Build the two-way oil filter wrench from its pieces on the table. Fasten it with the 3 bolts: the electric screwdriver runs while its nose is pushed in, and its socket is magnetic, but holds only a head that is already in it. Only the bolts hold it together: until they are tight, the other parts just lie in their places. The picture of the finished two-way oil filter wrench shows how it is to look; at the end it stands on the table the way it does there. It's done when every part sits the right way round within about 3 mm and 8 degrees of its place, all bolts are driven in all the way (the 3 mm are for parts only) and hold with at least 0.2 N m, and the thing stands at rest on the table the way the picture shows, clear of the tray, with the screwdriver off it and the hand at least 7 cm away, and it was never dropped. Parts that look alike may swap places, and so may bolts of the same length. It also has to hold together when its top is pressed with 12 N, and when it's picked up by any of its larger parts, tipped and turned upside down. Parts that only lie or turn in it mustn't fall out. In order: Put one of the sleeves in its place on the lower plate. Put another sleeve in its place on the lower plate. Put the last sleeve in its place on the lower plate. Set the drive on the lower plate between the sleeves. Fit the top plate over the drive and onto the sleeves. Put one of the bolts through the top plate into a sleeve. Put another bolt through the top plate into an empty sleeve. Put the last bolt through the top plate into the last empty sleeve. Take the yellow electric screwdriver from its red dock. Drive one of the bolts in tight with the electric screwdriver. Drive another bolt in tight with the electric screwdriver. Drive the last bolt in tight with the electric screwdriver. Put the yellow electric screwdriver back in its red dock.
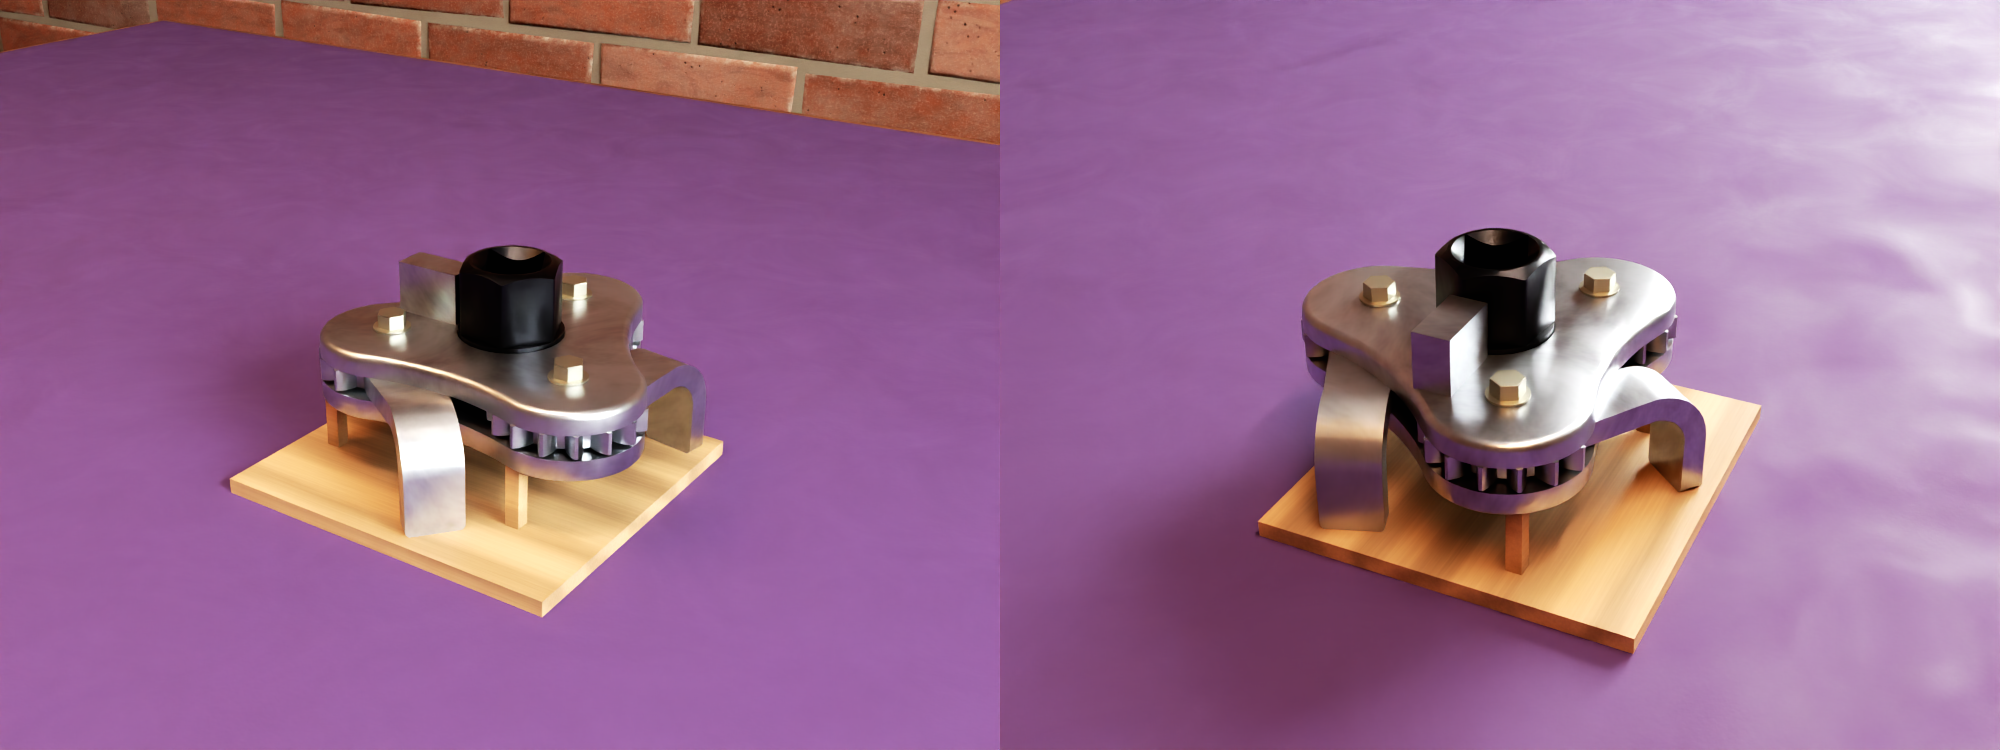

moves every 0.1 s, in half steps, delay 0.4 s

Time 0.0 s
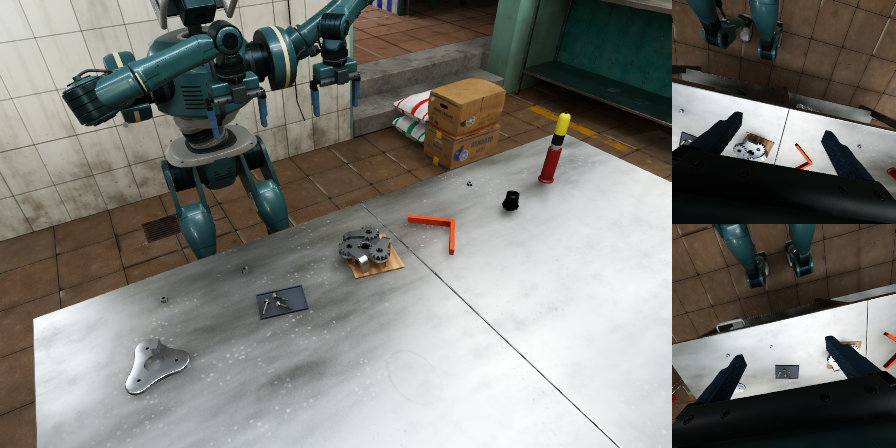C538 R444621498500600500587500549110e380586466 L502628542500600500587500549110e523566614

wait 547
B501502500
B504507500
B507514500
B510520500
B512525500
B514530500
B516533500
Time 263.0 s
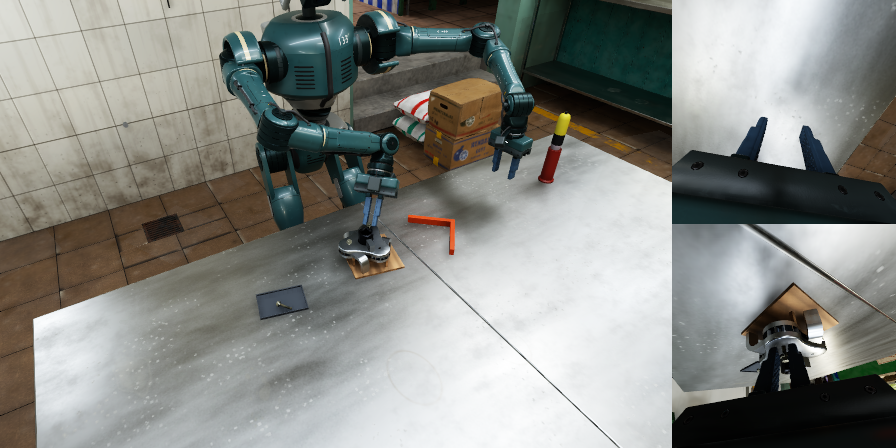C538 R523684482479576439595500467022e468617490 L626680536501600500441500581046e616603607

hold
hold
hold
hold
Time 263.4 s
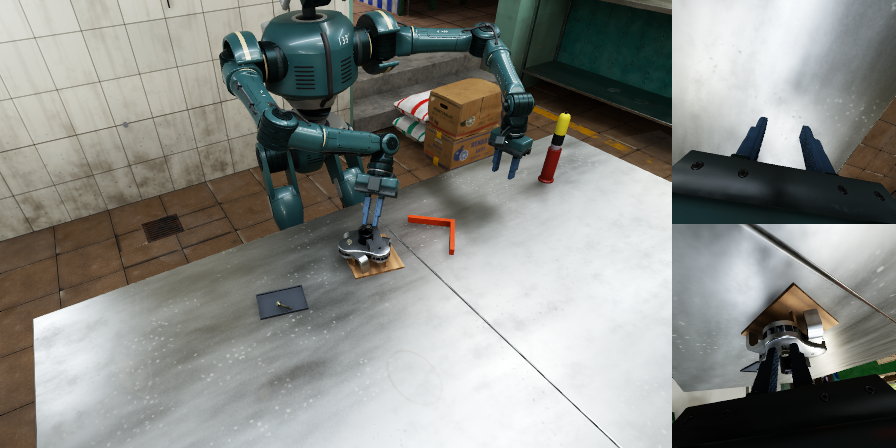C538 R523684482479576439595500467018e468617490 L626680536501600500441500581046e616603607

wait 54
R501490503
R502474508500500500504
R489464499501506489500
R468462476503516474500
R446472453504524459500
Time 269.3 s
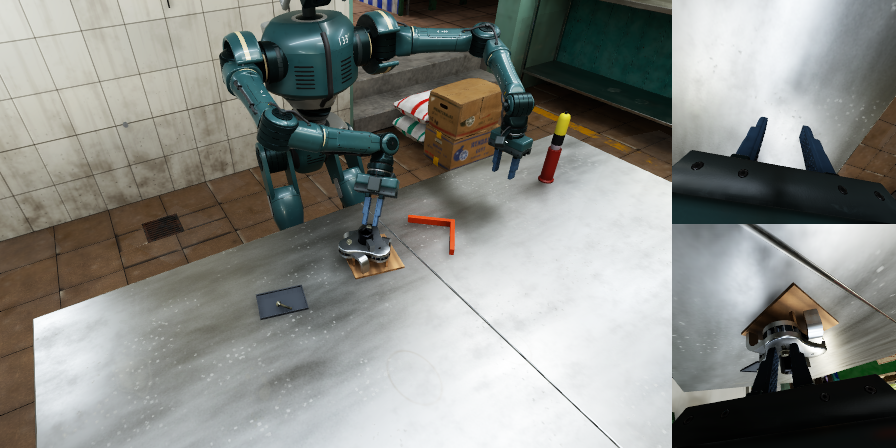C538 R523683482479576439595500467018e468616490 L626680536501600500441500581046e616603607

R435488440507530449500
R432502436509532446500
R436506438511534447500
R439508440513534446500
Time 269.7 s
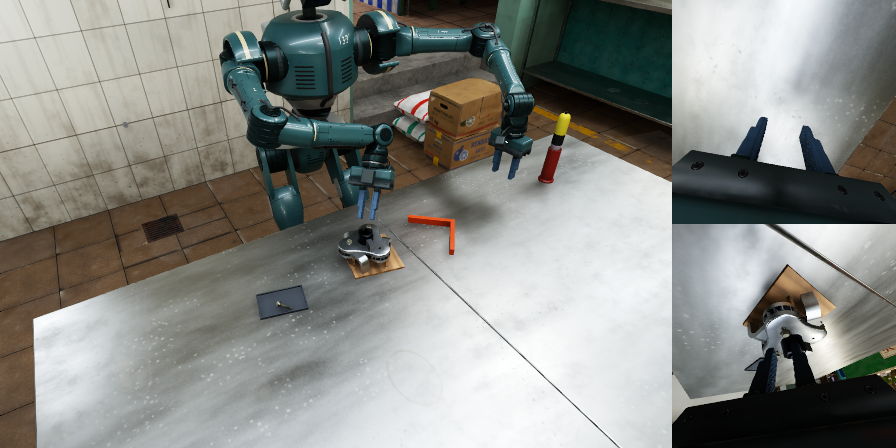C538 R517676478486580441590485458022e456613485 L626680536501600500441500581046e616603607

R443508442517536448500
R445510446519536449500
R448510449519534451500
R446510448522534451500
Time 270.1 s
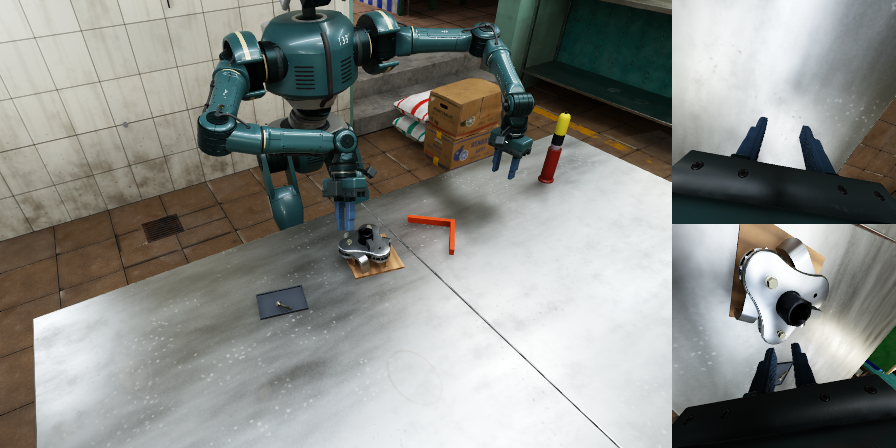C538 R504677465506586449566458437022e427615483 L626680536500600500441500581046e616603607

R448510445524536452500
R446512444527536453500
R444514443531534455500
R441516441533534456500
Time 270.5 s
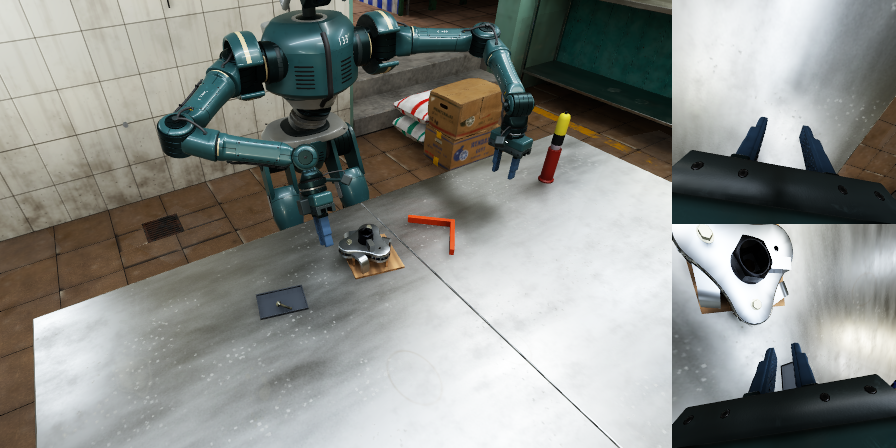C538 R492679454525587458530452418022e405618489 L626680536501600500441500581046e616603607

R439518440533534456500
R440520438532532458500
R438522437533528461500
R447522446528522470500
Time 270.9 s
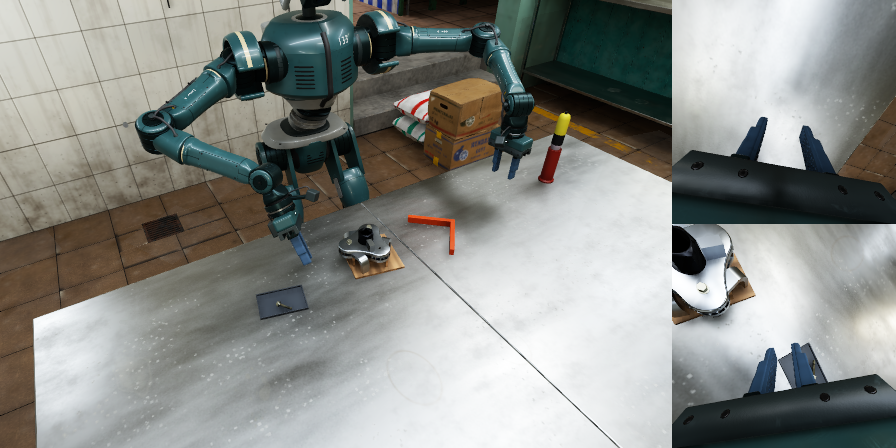C538 R481681442544584468493467406022e393618496 L626680536501600500441500581046e616603607

R464520465520514479500
R483512482511508488500
R492504493
R498500499
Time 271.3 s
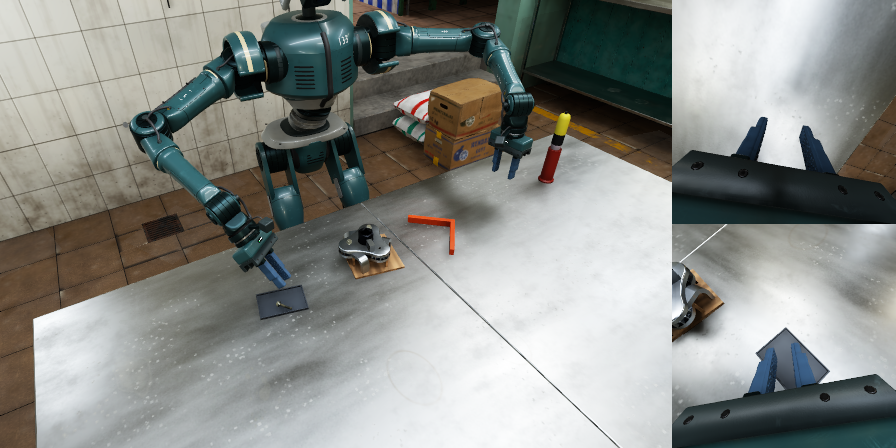C538 R468686430560576475468494406022e390622499 L626680536501600500441500581046e616603607

hold
hold
hold
hold
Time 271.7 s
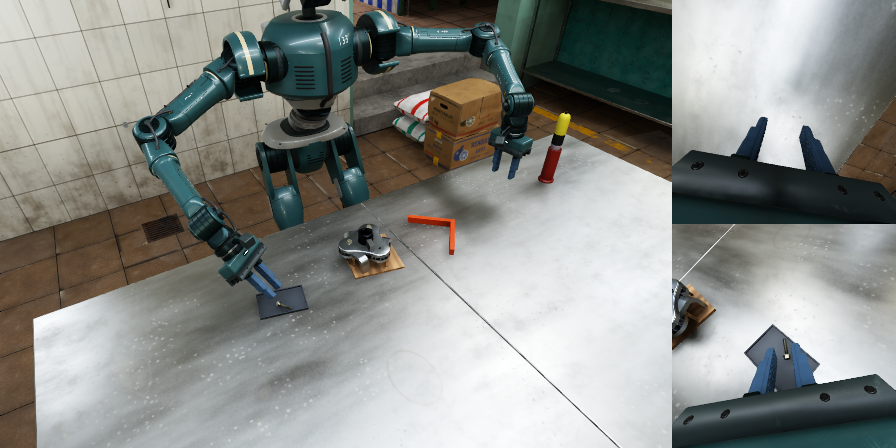C538 R466687427563574476464501407022e390624499 L626680536501600500441500581046e616603607

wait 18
R502508501
R504524500
R508534498
R509536496
R506530497
R505522498
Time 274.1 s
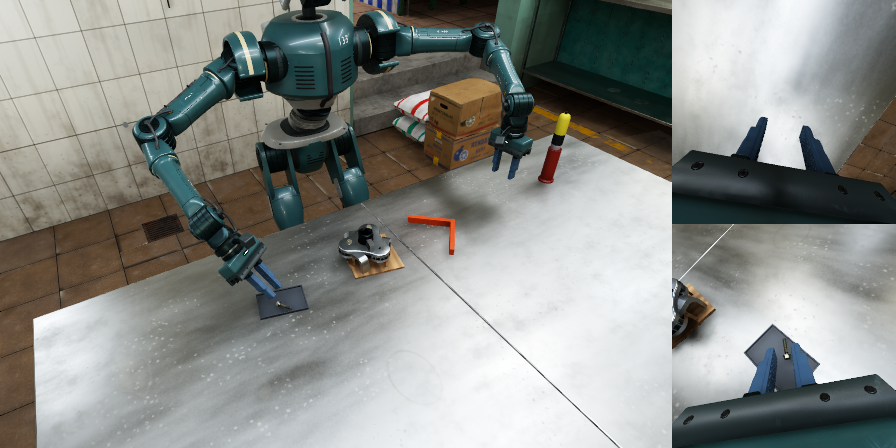C538 R466688427563574476464500407022e391625499 L626680536501600500441500581046e616603607

R504512497
R503508499
R500506500
hold
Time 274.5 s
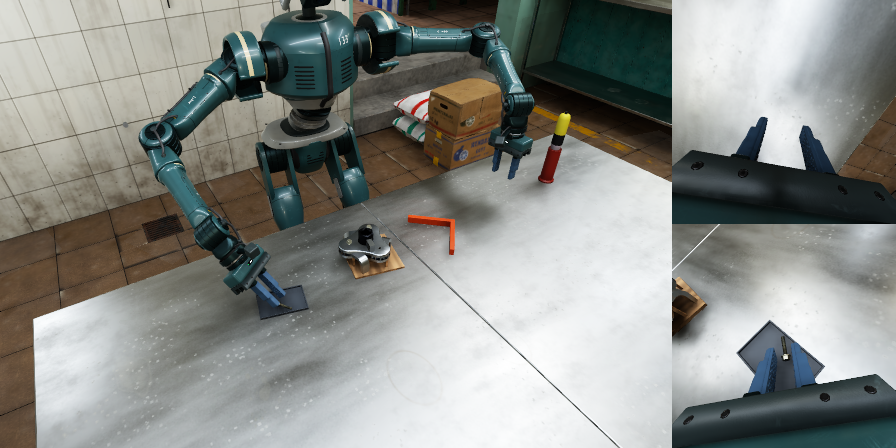C538 R468695427563574476464501407022e394628498 L626680536501600500441500581046e616603607

hold
R500500500502500501479
hold
hold
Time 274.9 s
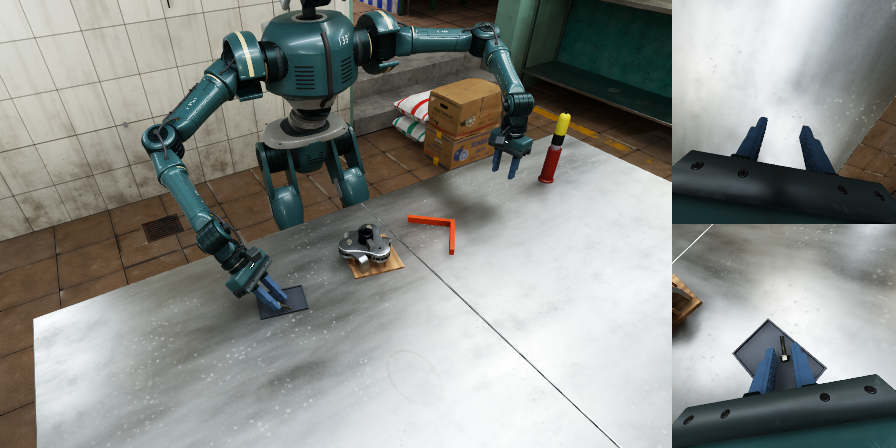C538 R468697426563574476464500407022e395629498 L626680536501600500441500581046e616603607

hold
hold
hold
hold
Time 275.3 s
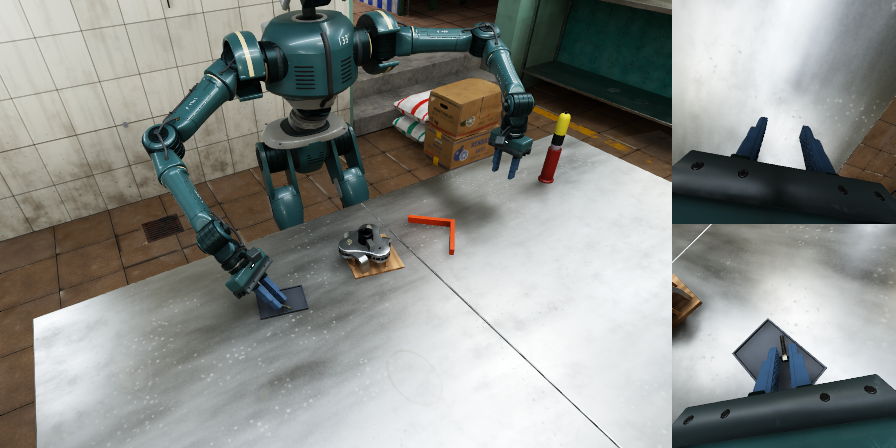C538 R468697426563574477464501407014e395629498 L626680536501600500441500581046e616603607

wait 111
R500496500
R500480500499498502500
R502460501496496507500
R512434507491492516500
R525418516491486525500e494442486
R541416525489482533500
R555424532486478538500
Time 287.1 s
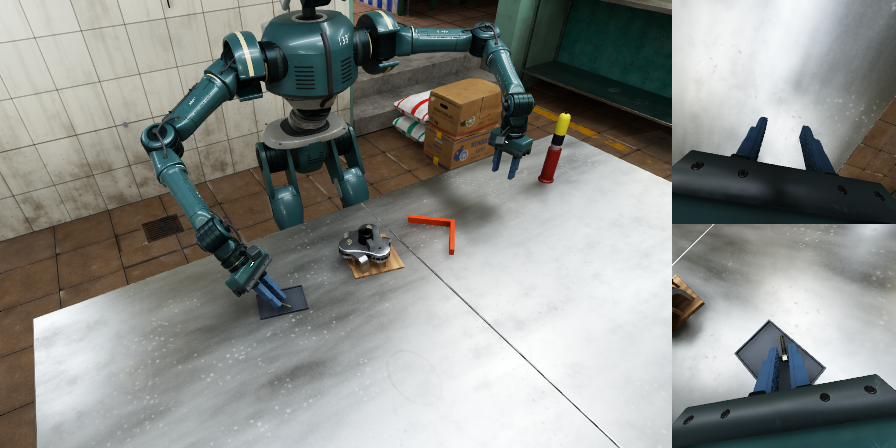C538 R468693427561575477466499406014e394626498 L626680536501600500441500581046e616603607

R569436540486476543500
R576446545487474545500
R579458547491472547500
R581468548492470548500
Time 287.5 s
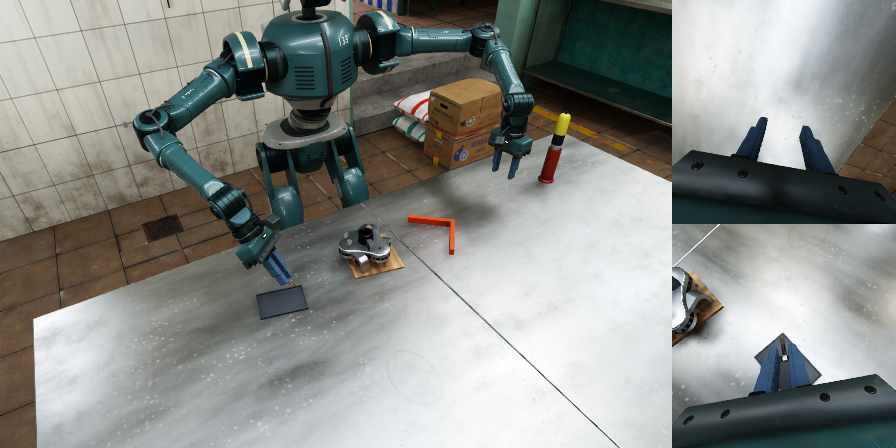C538 R476676431547585477479485403014e395616494 L626680536501600500441500581046e616603607

R586476551495468547500
R588482552495468547500
R590490553499468547500
R590498553500470546500
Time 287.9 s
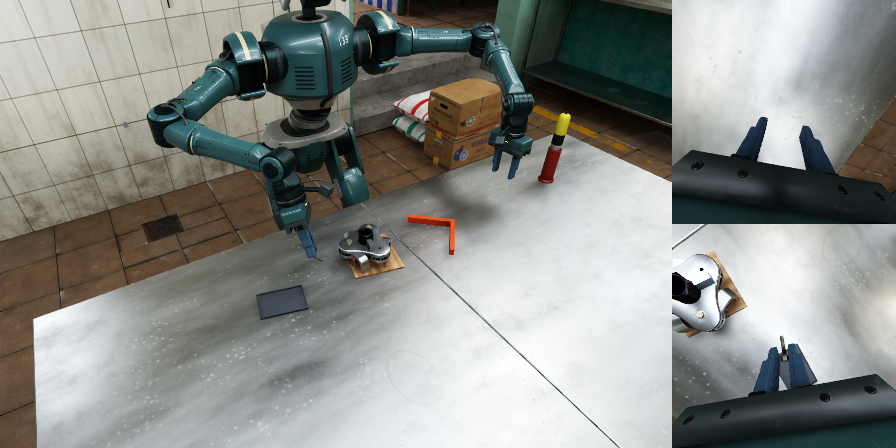C538 R492667441521595476506475403014e412609485 L626680536501600500441500581046e616603607

R587510554502472542500
R583522552504472539500
R574540544506476535500
R560552537507480529500
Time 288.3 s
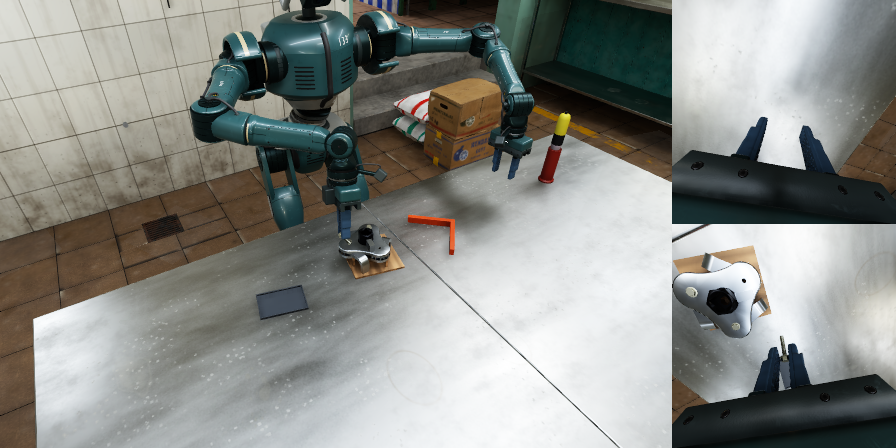C538 R510665452494597477535481408014e441605482 L626680536501600500441500581046e616603607

R536554522505486521500
R514540508501492510500
R502522501
hold
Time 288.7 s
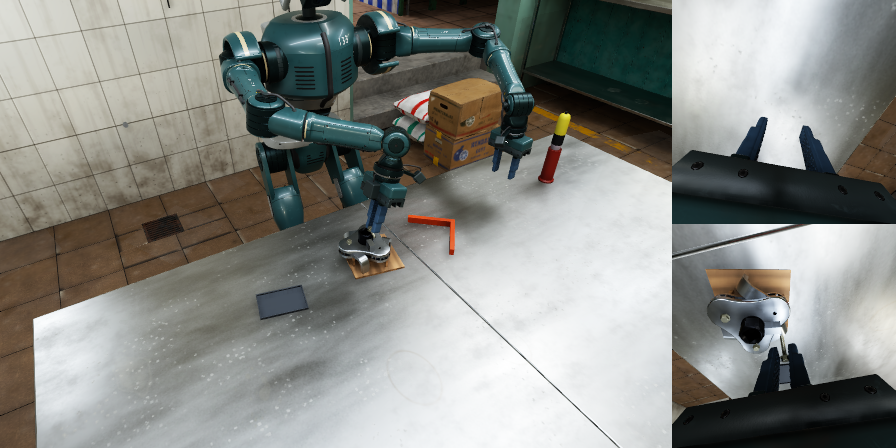C538 R526672461472594478554496416014e468608489 L626680536501600500441500581046e616603607

R500502500
hold
hold
hold
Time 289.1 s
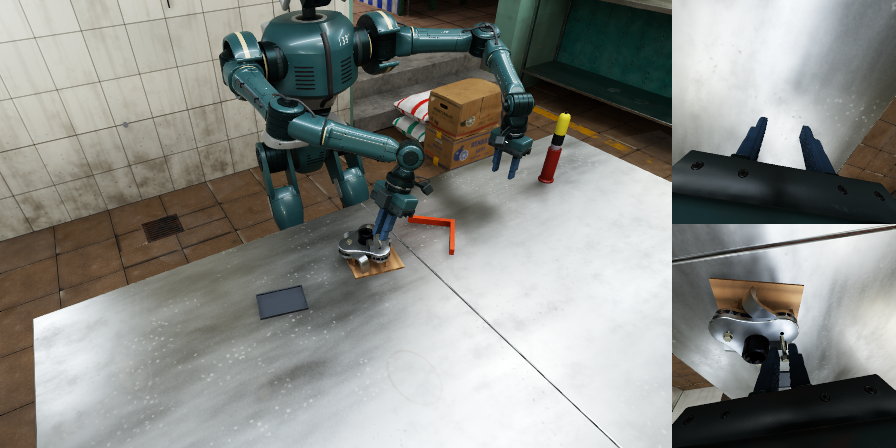C538 R528677462469592478557499418014e473611492 L626680536501600500441500581046e616603607

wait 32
R498504499
R499508497
R499512497
R501510498
hold
R499502497
hold
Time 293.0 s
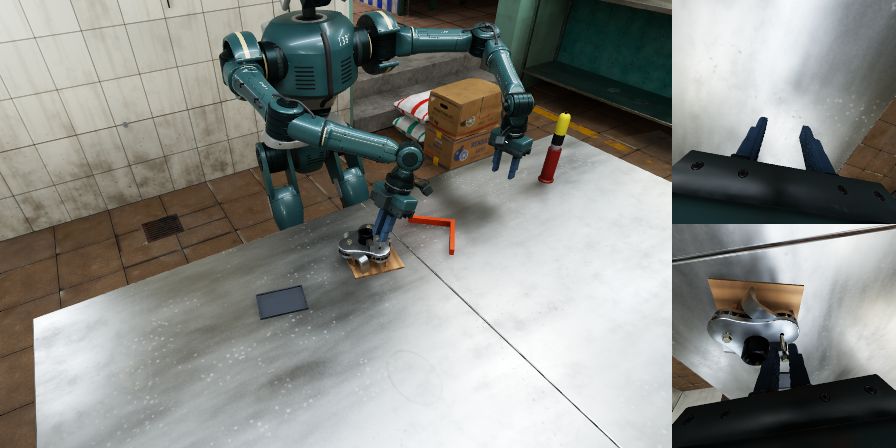C538 R527679462469592478557499418014e473612492 L626680536501600500441500581046e616603607

hold
R498504499
R496504498
R498504499496500507500
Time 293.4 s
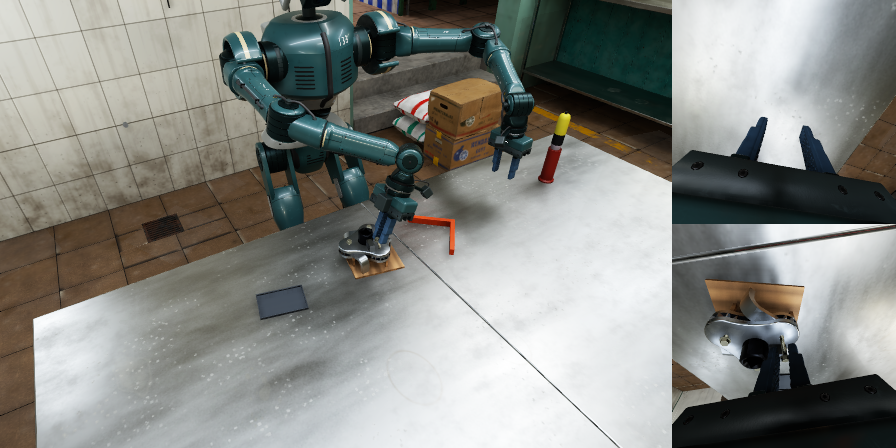C538 R527680462469592478557499418014e473612492 L626680536501600500441500581046e616603607

R502500501488500518500
R505502503481500526500
R507502504478500529500
R507502504481500526500
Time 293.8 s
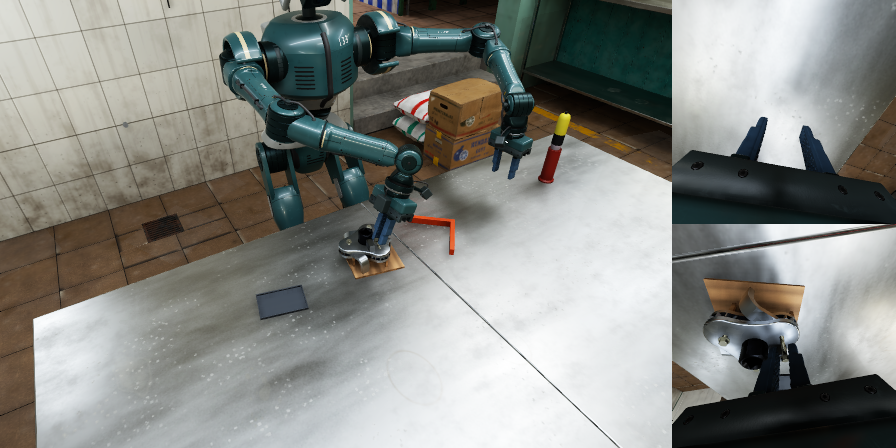C538 R527680462468592477557499418014e474612493 L626680536501600500441500581046e616603607

R505500503485500519500
R503500504492498511500
hold
hold
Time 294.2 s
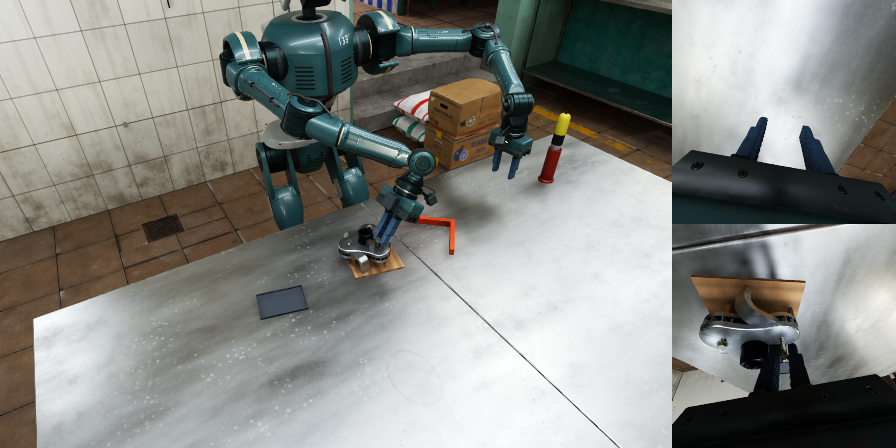C538 R528681462451580466557499418014e486615502 L626680536501600500441500581046e616603607

hold
R502500501
hold
hold
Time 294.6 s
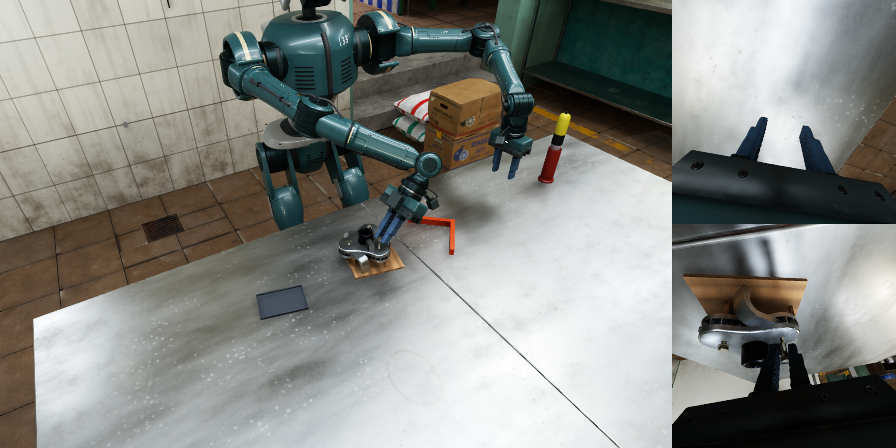C538 R528681463447576462558499418014e489616505 L626680536501600500441500581046e616603607

hold
hold
hold
hold
hold
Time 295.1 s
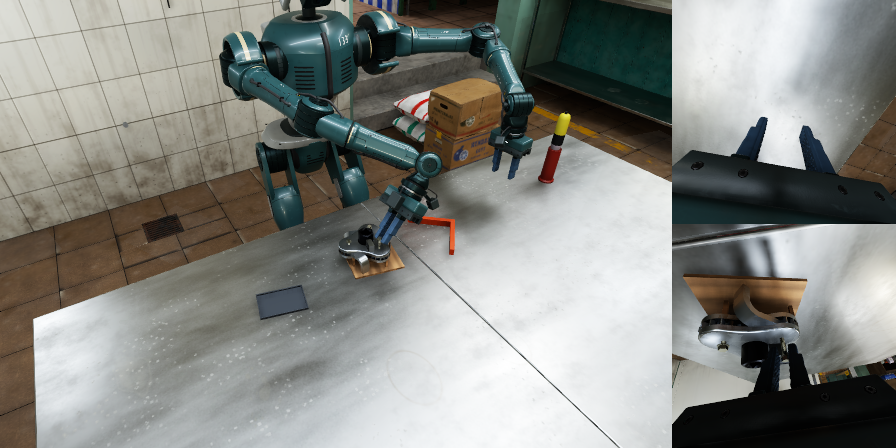C538 R528681463447576462557499418014e489616505 L626680536501600500441500581046e616603607

hold
hold
hold
hold
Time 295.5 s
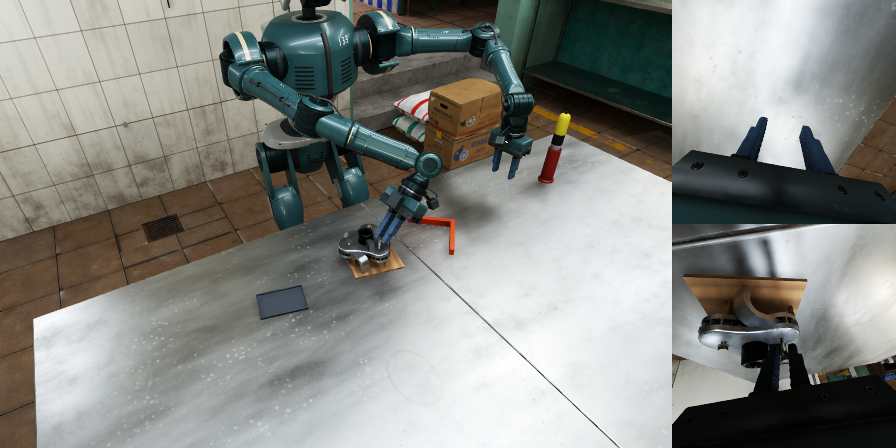C538 R528681463447576462558499418014e489616505 L626680536501600500441500581046e616603607

hold
hold
hold
hold
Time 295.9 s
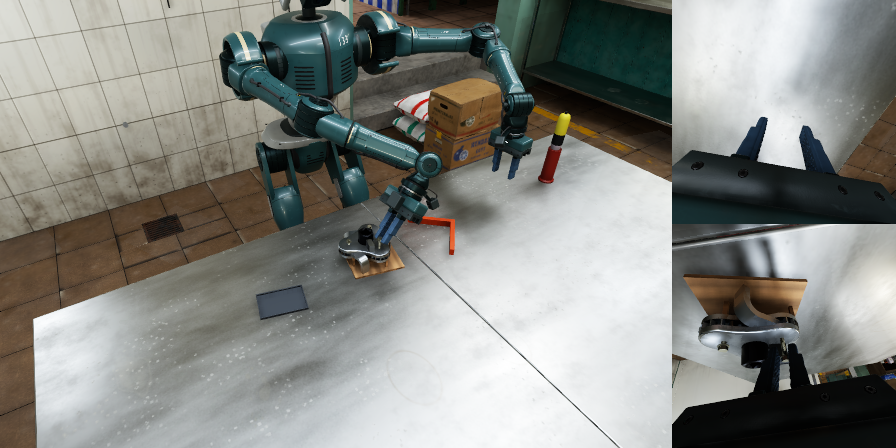C538 R528681463447576462558499418014e489616505 L626680536501600500441500581046e616603607

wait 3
R502502501
R502504501
R502506501
R502506501500500500500
R500506500
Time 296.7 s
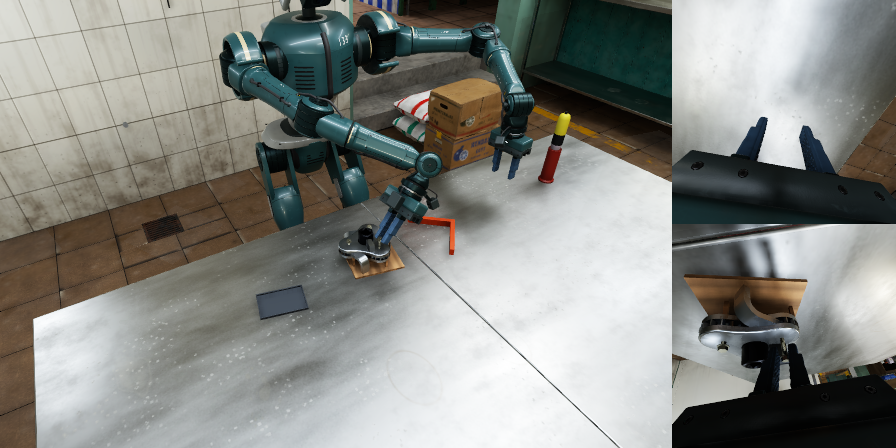C538 R529681463447576462557499418014e489616505 L626680536501600500441500581046e616603607

R500508500
R500512500
R501512498
hold
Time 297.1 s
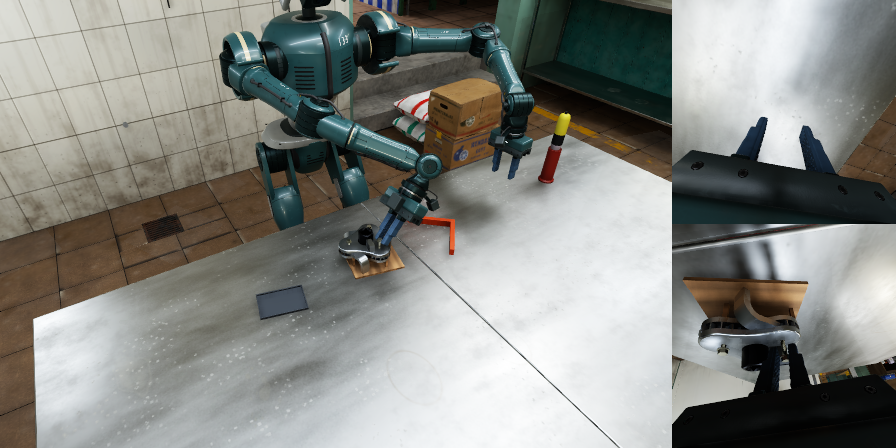C538 R529682463447576462557499418014e489617506 L626680536501600500441500581046e616603607

hold
hold
hold
R500500500500500500514
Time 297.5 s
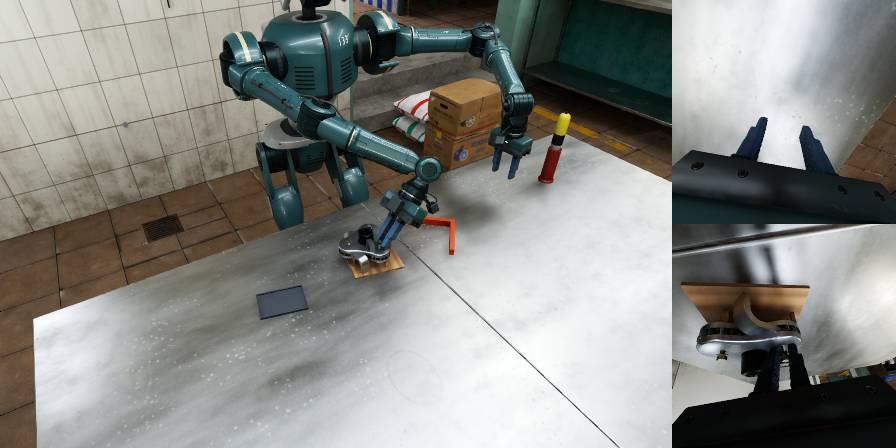C538 R529684463447576462557499418014e490619507 L626680536501600500441500581046e616603607

R500500500500500500504
hold
hold
hold
hold
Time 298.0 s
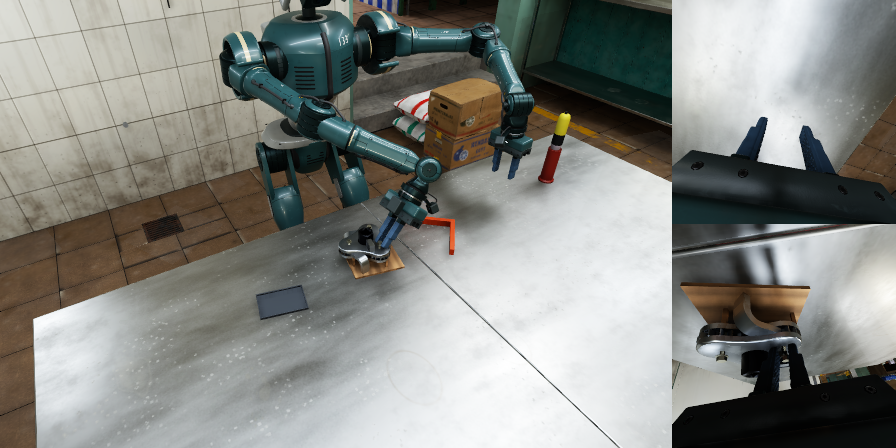C538 R529684463447576462557499418021e490619507 L626680536501600500441500581046e616603607

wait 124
R500498500 L500498500
R505484503 L505484503
R504468505 L512466504500500500505
R484460505505496498500 L519446508
R457462500514490496500 L526432512500498500500
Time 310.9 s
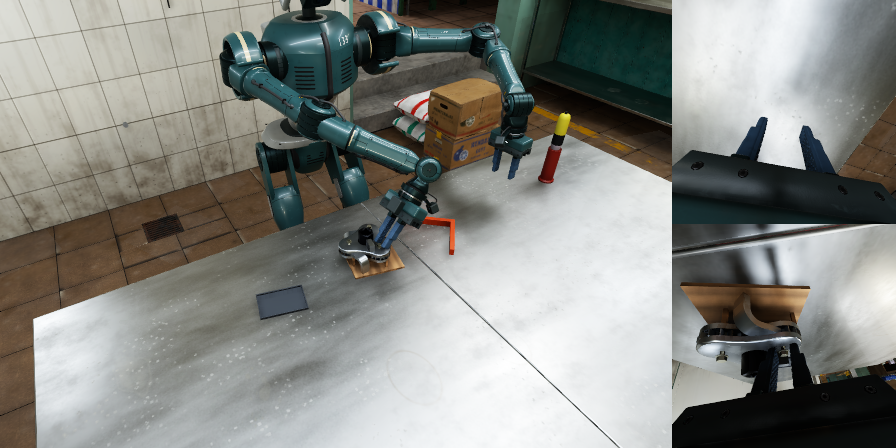C538 R529684463447576462557499418018e490619507 L626680536501600500441500581046e616603607

R432470495520486493500 L533422518
R416482496525482491500 L542414523500498500505
R411492493526478489500 L550412525500498500500
R412498494527476487500 L558414527
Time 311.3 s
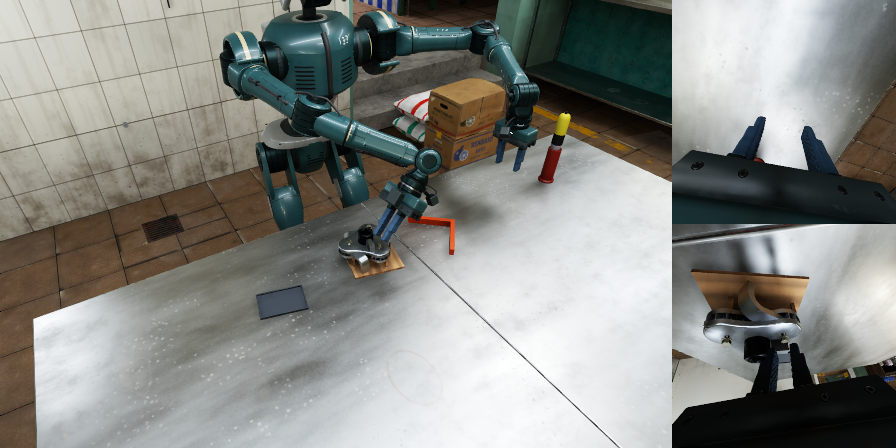C538 R525677463449578464560502420018e483612499 L629670537501600500441500580051e616601610

R418502492527476487500 L564420530500498500500
R420504493527476487500 L568426534
R421506491525476488500 L577434539500496500500
R422506492523474487500 L583444540
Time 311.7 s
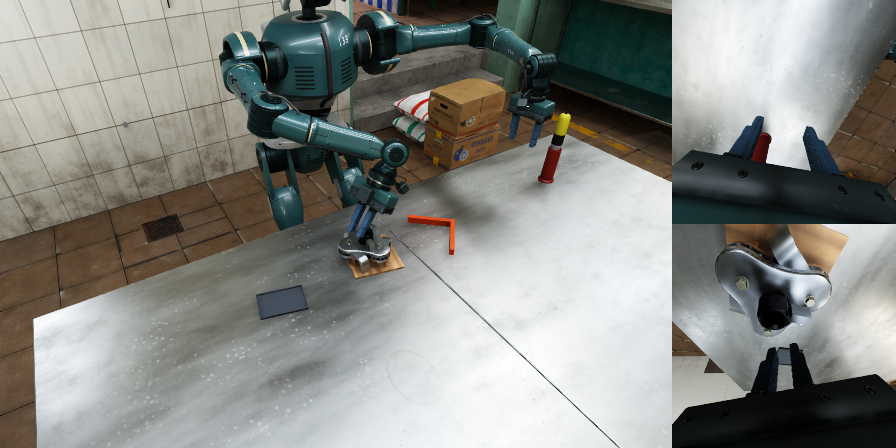C538 R508674462461587471572510431018e457606485 L640652542500600500439500580056e616598614

R423508491522474485500 L586462539
R424508493520474484500 L583484540503498499500e498484474
R420510493520474484500e395498518 L570502535
R415510493520472484500 L551512523
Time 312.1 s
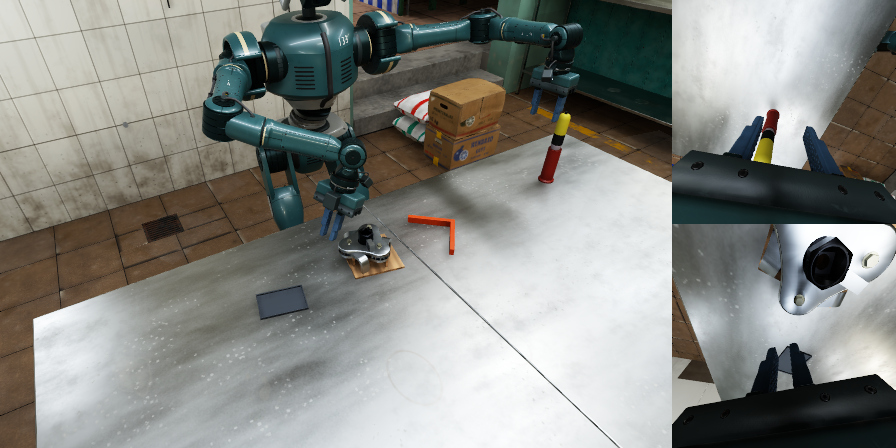C538 R491675460474595481584513448018e434605482 L655638550500600499438500578056e616595613

R413510489517474484500 L528514511
R412514491516476483500
R424514493512482486500 L502502501
R444510495507486490500
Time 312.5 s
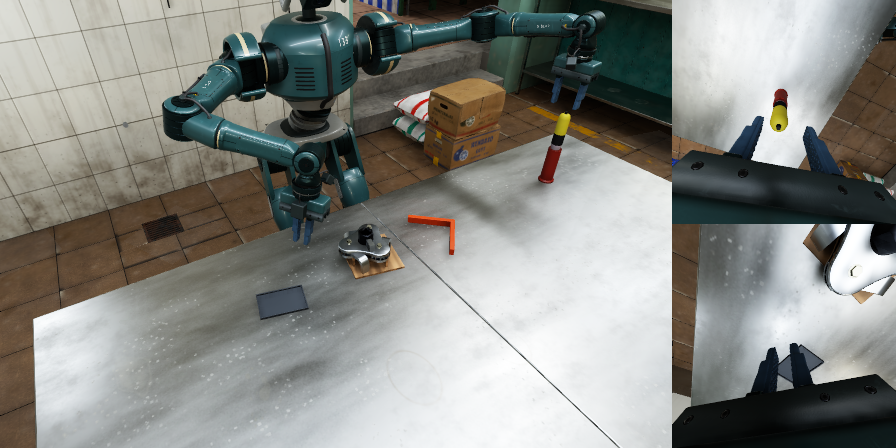C538 R475677459489599492594508467018e411605485 L669637557499600500437500578056e616594608

R470506497
R488502498
hold
hold
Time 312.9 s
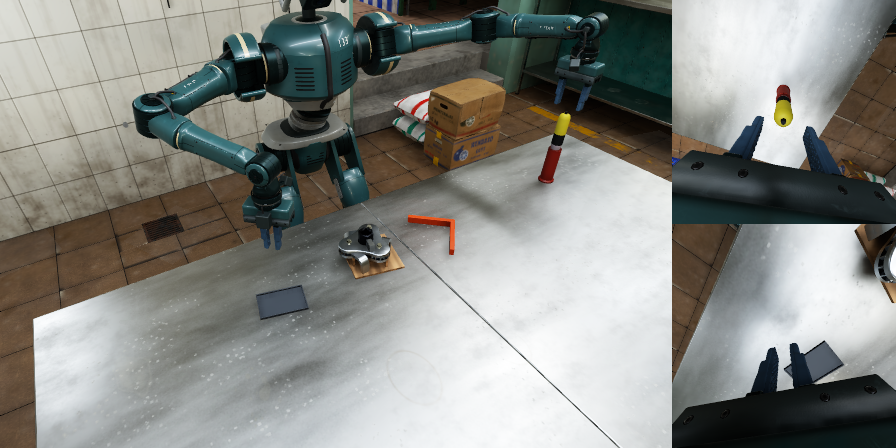C538 R459679457499600500598501481018e396606492 L671637558500600500437500578056e616594607

hold
hold
hold
hold
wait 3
